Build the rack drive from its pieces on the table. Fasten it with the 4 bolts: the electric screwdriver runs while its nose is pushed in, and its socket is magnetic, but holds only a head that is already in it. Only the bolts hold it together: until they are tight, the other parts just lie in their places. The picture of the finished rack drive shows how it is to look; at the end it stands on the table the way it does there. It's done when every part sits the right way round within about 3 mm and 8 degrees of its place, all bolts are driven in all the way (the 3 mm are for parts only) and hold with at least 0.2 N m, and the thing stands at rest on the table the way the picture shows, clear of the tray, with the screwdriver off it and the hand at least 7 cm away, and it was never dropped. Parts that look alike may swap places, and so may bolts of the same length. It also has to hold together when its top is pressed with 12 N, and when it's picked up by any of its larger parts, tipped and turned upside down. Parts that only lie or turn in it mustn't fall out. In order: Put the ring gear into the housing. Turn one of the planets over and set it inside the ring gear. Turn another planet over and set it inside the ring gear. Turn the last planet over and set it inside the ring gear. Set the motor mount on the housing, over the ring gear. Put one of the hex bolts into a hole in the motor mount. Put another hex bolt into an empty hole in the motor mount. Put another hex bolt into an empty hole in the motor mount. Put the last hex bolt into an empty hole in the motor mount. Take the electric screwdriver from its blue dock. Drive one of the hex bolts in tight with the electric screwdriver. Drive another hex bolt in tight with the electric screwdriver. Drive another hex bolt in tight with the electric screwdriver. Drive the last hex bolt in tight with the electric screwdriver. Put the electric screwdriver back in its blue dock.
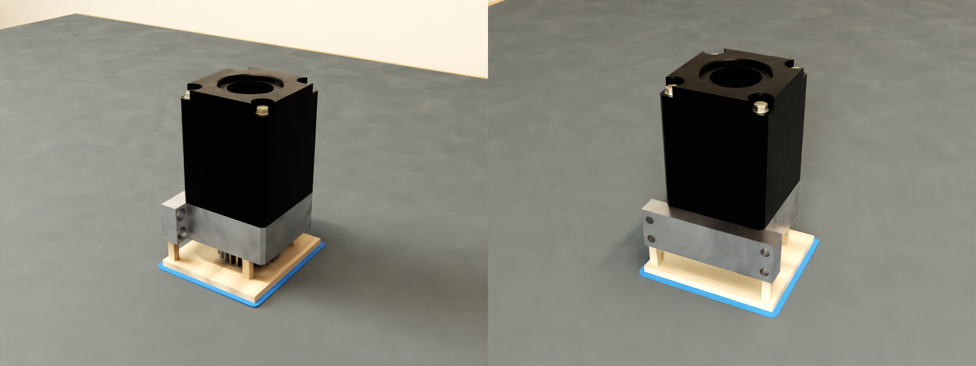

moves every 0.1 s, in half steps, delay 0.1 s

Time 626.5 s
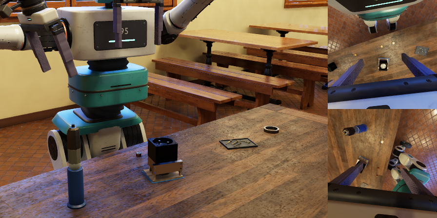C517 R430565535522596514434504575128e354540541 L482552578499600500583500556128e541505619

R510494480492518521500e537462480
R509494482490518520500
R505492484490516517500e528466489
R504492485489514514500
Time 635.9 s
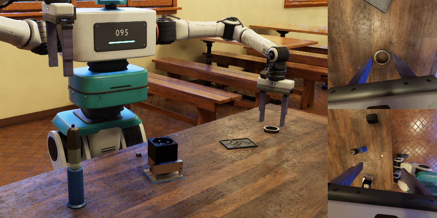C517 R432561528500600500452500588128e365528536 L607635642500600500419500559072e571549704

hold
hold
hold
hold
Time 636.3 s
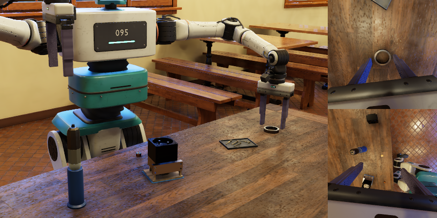C517 R431561528500600500452500588128e365528536 L607636642501600500419500559072e571550704

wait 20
L500502500
L498506499
L497510498
L496510499499500502500
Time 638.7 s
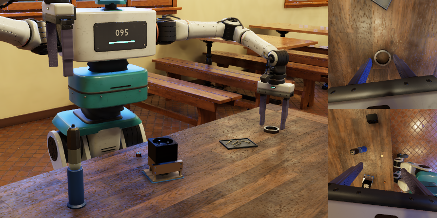C517 R431561528500600500452500588128e365528536 L607637642501600500419500559072e571550704

L497508500
L500508500
L500506500
hold
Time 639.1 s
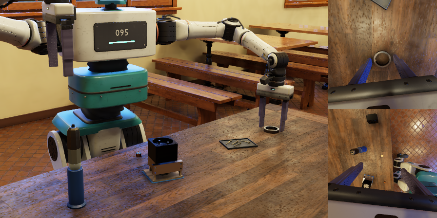C517 R431561528500600500452500588128e365528536 L607639642500600500419500559072e571550703

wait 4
L500500500500500500460
L500500500500500500460
L500500500500500500460
hold
L500500500502500501490
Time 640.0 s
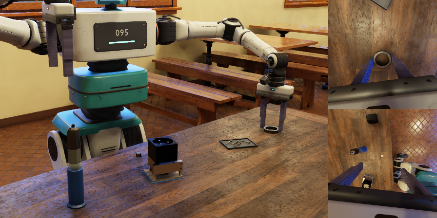C517 R431561528500600500452500588128e365528536 L607639642500600500419500559057e571550703

L500500500500500500490
L500500500500500500490
hold
hold
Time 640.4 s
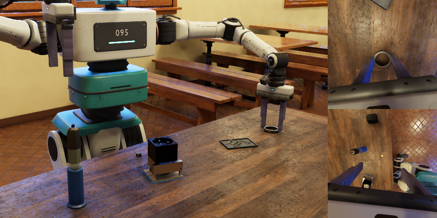C517 R431561528500600500452500588128e365528536 L607639642500600500419500559057e571550703

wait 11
L501492498
L500476497
L487462488
L470454470
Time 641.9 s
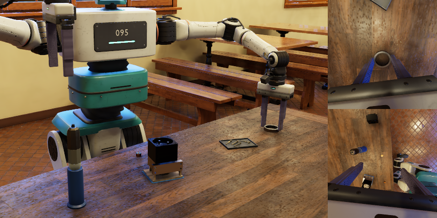C517 R432561528500600500452500588128e365528536 L607636642500600500419500559057e571549704

L453458452
L439468439e512486477
L431478435499498502500
L429484431
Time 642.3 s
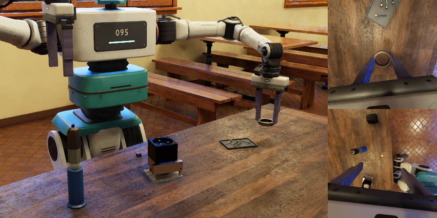C517 R432561528500600500452500588128e365527536 L595627631500600500419500559057e573547699

L428486433e518488456
L429482431499500502500
L429482431e517482445
Re504506501 L429486431499498502500
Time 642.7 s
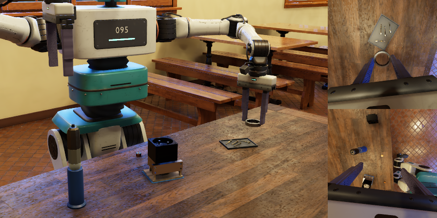C517 R431561528500600500452500588128e364526536 L579624616499600499418500558057e577544688

L430484430e512482434
L431482433499500502500
L432476431497500500500
L429482431498498503500
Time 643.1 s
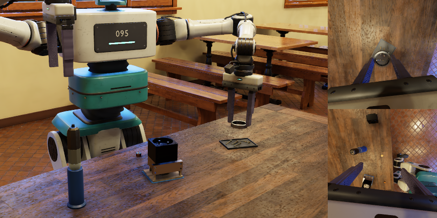C517 R432561528500600500452500588128e365528536 L564620601499600499418500557057e579541672

L427484430
L429484431e493480417
L429482431497500500500
L429482431
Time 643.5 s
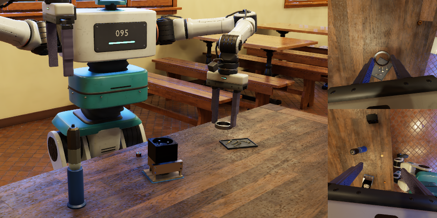C517 R432561528500600500452500588128e365527536 L548617586498600498417500556057e577537653

L428484433499498502500
L429484431
L430484430497500500500
L430482430497500500500e459486424
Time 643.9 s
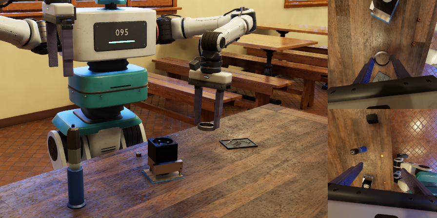C517 R432561528500600500452500588128e365527536 L532613571498600497417499556057e570535634

L429482431
L429482431497498500500
L429484431
L432484431496500502500
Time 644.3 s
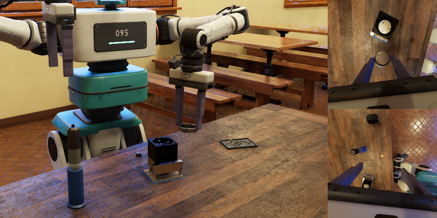C517 R431561528500600500452500588128e365527536 L516609557497600497416500555057e558533618

L435488436
L442496441
L457508457497498500500
L477518478
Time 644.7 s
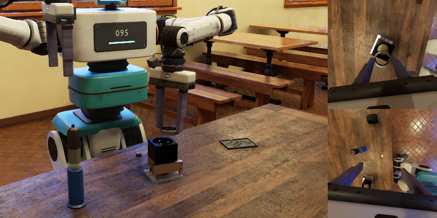C517 R431561528500600500452500588128e365527536 L502608543496600496416499555057e546534607

L493518492
L500510497
hold
R500500500
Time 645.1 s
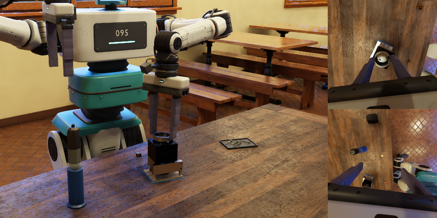C517 R432561528500600500452500588128e365527536 L500611541496600495416500554057e545536606

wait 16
L499500502
L499502504
L500502503
L500504500
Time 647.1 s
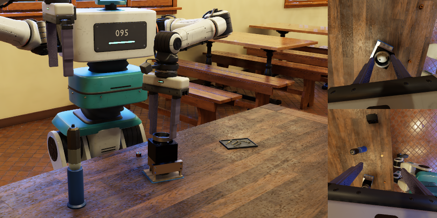C517 R432561528500600500452500588128e365527536 L500611542496600495416500554057e545536606

L500504500
L500504500
L500504500
L500504500
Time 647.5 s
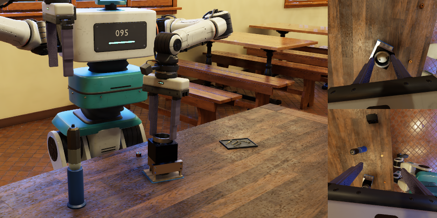C517 R432561528500600500452500588128e365527536 L501612542496600495416500554057e545536606

hold
L500502500
L502502501
L502504501
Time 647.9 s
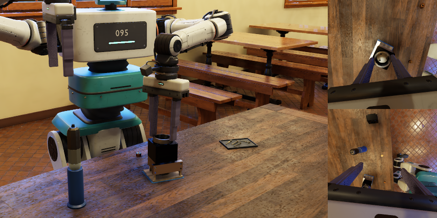C517 R432561528500600500452500588128e365527536 L501613542496600495416500554057e546537606

hold
L500504500502500501500
hold
L500502500501500498500
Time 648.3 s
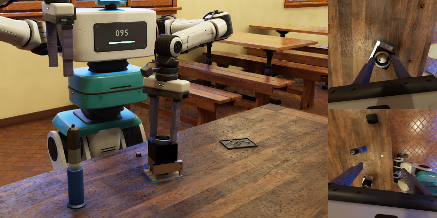C517 R432561528500600500452500588128e365527536 L501614542496600495416499554057e546537606

L499502502502500497500
L499504502
L500504500504500498500
L500502500505500496500
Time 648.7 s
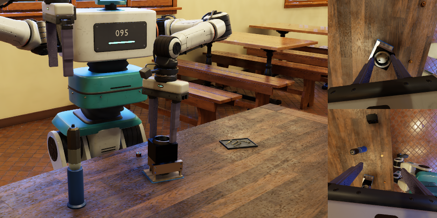C517 R432561528500600500452500588128e365527536 L501614542497600497416500554057e544538605

L500502500
L500502500502500497500
hold
hold
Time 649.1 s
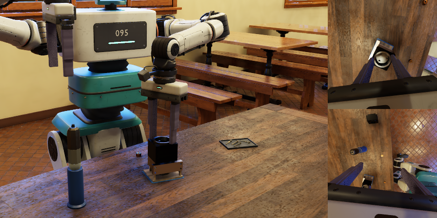C517 R432561528500600500452500588128e365527536 L501615542500600500416500554057e542538603

hold
hold
L500498500
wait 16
L500500500500500500514
L500500500500500500511
hold
hold
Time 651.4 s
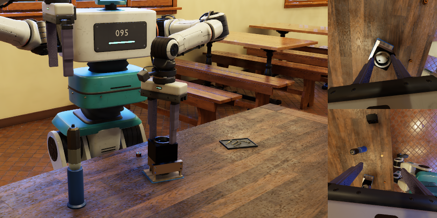C517 R432561528500600500452500588128e365527536 L501615542500600500416500554057e542538603

hold
hold
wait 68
L500490500
L499474502500502500463
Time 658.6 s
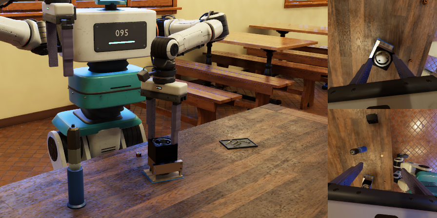C517 R432561528500600500452500588128e365527536 L500614542500600500416500554068e542537603

L487464520500508500500
L471466548500518500500e514468515
L457478570500528500500
L451492585502532501500
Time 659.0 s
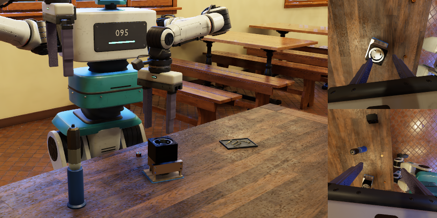C517 R432561528500600500452500588128e365527536 L495607551500600499424501565054e545531607

L449514587503536500500
L451536581503538500500
L459562567502538501500
L471582551502536501500
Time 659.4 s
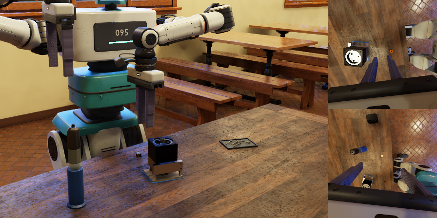C517 R431561528500600500452500588128e365527536 L485615568500600499444501583031e547533608

L480590537502532501500
L482586527502526501500
L490570517502518501500
L494550508500510500500
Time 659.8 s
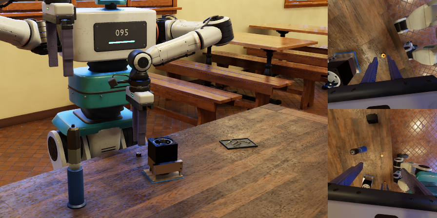C517 R432561528500600500452500588128e365527536 L482633575500600500462500593031e546543605

L498528503
hold
hold
hold
hold
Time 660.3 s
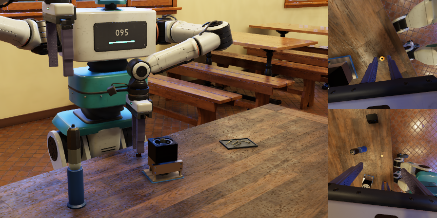C517 R432561528500600500452500588128e365527536 L482636575500600500463500593031e546545605

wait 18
L500502500
L503508500
L503510500
L503510500
L500508500
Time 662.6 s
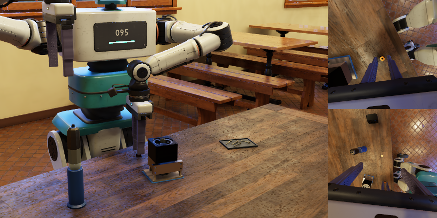C517 R432561528500600500452500588128e365527536 L482638575500600500463500593031e546546605

L500508500
L500508500
hold
hold
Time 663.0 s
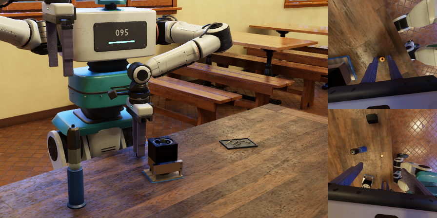C517 R432561528500600500452500588128e365527536 L482639575500600500463500593031e546547605

hold
hold
hold
L500500500500500500469
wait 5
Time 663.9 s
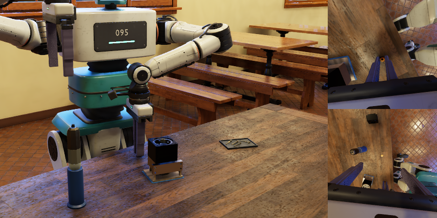C517 R432561528500600500452500588128e365527536 L482639575500600500463500593016e546547605

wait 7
R500500500500500500460
R509502504504502495460 L500488500
R525504514510502487460e490496507 L500472500e503478502
R546506525520502473500 L505450496496498509500
R568504536528502459500 L510428493491494526500
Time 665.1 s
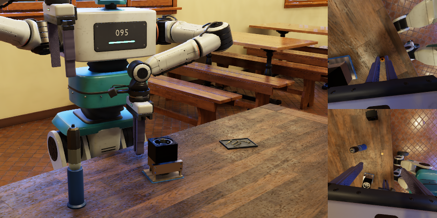C517 R435562530507600505453499588120e364528537 L482635575499600499463500593016e548543607

R586506545537502450460 L514412488483492542500
R597506548542502444460 L517404488478488556500
R598504549545502441460 L521398486475486564500
R598500549545504441500 L525394484472486567500
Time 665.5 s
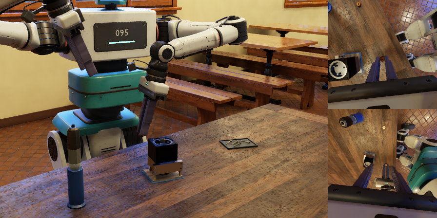C517 R454563540543585531453492588039e359537538 L485616572466593484456499590016e569545631

R597498548543504440500 L527392480472486567500e554546644
R593496545543504440500 L529388482471486568500
R590494543545504441500 L532386481471486568500
R589492545543504443500 L534386481471486568500
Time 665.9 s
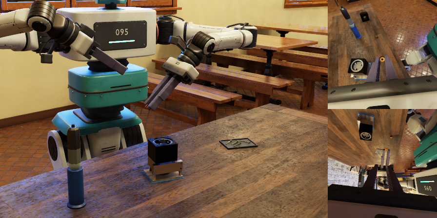C517 R475563550573546551450485585029e356546538 L491592569430561463449494586016e578555660

R583494540539504449500 L537388480472486567500
R572496534530504460500e537550480 L538394483472488564500
R558498529519504474500 L532414487476490552500
R542500524510502487500 L524440491484492538500
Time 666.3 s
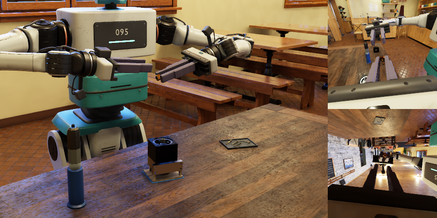C517 R492562557583506555446482582029e364557534 L498568565416515448446485583016e577567672

R522500517 L512466494490494523500
L505488496
hold
R500500500
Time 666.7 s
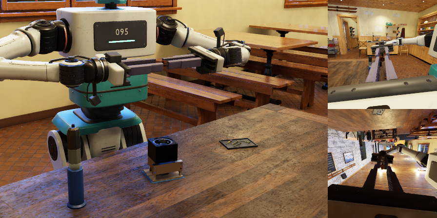C517 R497562560584501555446481582029e366558533 L501562564417500444445483582016e576570673

hold
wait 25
R503498502501500498500
R508498506500500497500
R511498508500500497500
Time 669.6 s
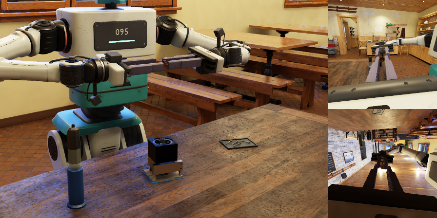C517 R498562561584501555446482582029e367559533 L500562564417500444445483582016e576570673

R512500507
R511500506
R508500506
R508500506
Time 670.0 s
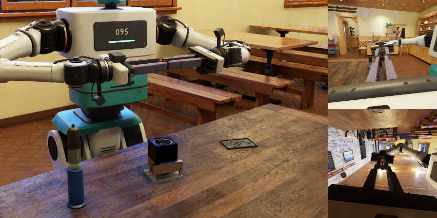C517 R500561562584500555446482582029e369560532 L500562564417500444445483582016e576570673

R508500506
hold
R502500501
hold
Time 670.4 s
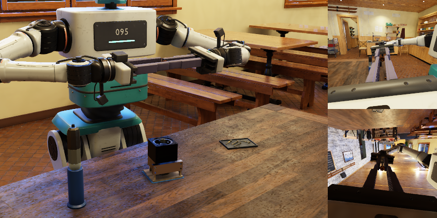C517 R501561563584500555446482582029e370560532 L500562564417500444445483582016e576570673

hold
hold
hold
hold
hold
R498500499
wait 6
R500500500500500500470
hold
hold
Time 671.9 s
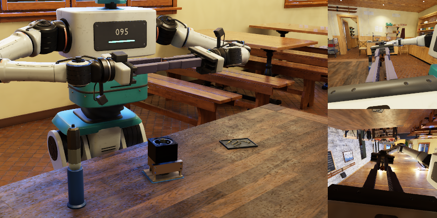C517 R501561563584500555446482582029e370560532 L500562564417500444445483582016e576570673

hold
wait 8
L500500500500500500516
hold
hold
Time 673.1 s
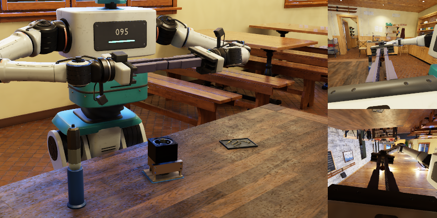C517 R501561563584500555446482582016e370560532 L500562564417500445445483582021e576570673

hold
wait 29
R498502499 L503500502
R488506489496500502500 L513500510
R480516480490498510500 L524508521504500495503
